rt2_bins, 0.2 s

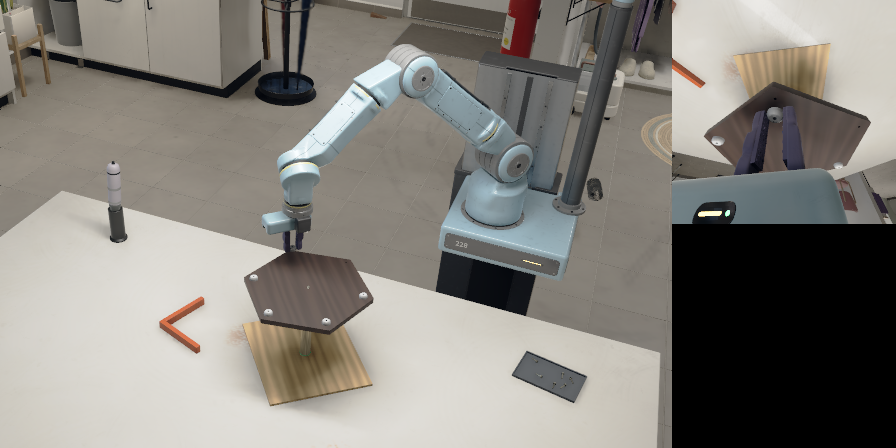R 501 -376 228, 1 1 -100, -71 70 0, 18. Base. Camera 1855 178 1266, -79 -27 -56, -36 93 6

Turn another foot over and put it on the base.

0 127 127 123 128 128 128 206 128 128 128
